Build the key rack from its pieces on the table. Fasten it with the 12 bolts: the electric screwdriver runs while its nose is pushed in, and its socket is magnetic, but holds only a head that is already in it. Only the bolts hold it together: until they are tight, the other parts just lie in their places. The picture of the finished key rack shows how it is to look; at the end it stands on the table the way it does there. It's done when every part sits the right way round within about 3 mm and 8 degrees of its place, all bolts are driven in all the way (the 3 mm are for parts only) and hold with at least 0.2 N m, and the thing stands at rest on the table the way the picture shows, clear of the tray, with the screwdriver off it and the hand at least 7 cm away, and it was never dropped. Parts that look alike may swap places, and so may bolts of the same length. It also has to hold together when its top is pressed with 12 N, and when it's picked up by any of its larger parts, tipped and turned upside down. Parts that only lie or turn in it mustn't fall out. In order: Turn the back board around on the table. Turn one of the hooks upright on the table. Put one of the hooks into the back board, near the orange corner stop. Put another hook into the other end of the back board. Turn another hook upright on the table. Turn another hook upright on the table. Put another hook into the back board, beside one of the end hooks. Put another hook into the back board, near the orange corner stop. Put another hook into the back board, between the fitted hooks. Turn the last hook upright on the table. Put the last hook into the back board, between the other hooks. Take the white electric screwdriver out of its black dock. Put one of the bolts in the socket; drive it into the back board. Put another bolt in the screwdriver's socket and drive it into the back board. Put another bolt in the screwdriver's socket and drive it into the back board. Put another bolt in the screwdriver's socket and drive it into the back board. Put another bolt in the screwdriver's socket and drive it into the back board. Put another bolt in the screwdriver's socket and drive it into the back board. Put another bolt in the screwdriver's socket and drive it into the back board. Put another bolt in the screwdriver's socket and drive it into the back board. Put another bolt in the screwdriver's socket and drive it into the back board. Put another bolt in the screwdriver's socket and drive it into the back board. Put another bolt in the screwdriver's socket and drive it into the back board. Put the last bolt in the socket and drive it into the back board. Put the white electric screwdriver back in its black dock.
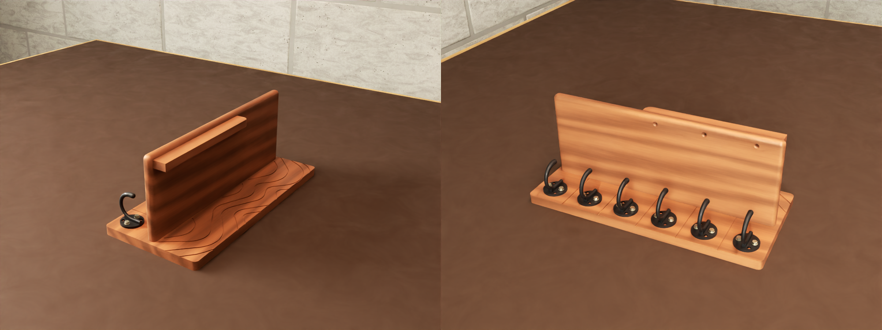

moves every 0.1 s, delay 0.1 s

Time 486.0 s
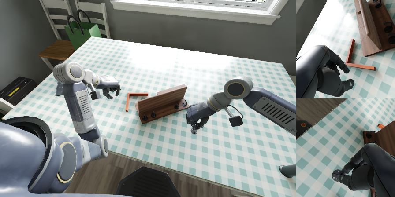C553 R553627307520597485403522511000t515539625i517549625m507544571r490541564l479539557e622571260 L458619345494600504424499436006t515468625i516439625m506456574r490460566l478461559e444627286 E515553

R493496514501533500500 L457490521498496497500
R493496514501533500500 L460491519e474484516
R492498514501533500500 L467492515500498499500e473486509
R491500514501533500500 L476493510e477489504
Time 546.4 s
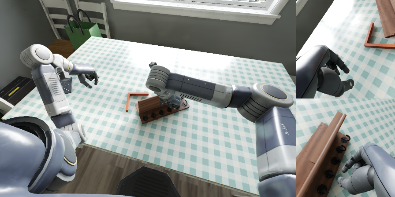C553 R521621336475597506593522530003t515534624i516560625m506544574r490540566l479539560e580571300 L431612358500600500429500430006t515468625i516439625m506456574r490460566l478461559e425618294 E515553

R502487497
hold
hold
hold
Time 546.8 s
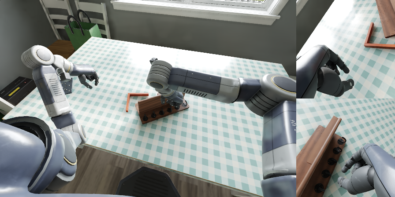C553 R522618335476597506593522530003t515534624i516560625m506544574r490540566l479539560e582563300 L431614358500600500429500430006t515468625i516439625m506456574r490460566l478461559e425618294 E515553

hold
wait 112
R501503499 L500503499e499504502
R501509499 L500509499e499511502
R501515499 L501515499e500516502
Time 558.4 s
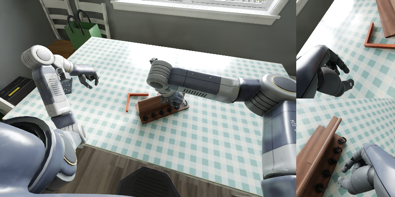C553 R522618335475597506593522530003t515534624i516560625m506544574r490540566l479539560e582563300 L431613359500600500429500430006t515468625i516439625m506456574r490460566l478461559e425618294 E515553

R501515499 L501515499e500515501
R501510498 L501509499
hold
hold
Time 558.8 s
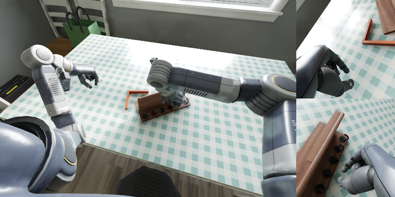C553 R522617335475597506593522530003t515534624i516560625m506544574r490540566l479539560e582563300 L431613358500600500429500430006t515468625i516439625m506456574r490460566l478461559e425618294 E515553

R500500499
hold
hold
hold
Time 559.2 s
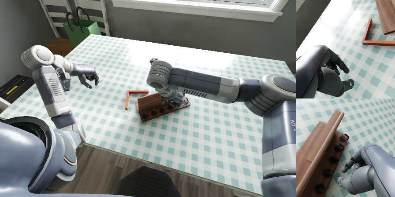C553 R522618335475597506593522530003t515534624i516560625m506544574r490540566l479539560e582564300 L431614359500600500429500430006t515468625i516439625m506456574r490460566l478461559e425618294 E515553

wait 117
E492499
E471496
E440492
E407487
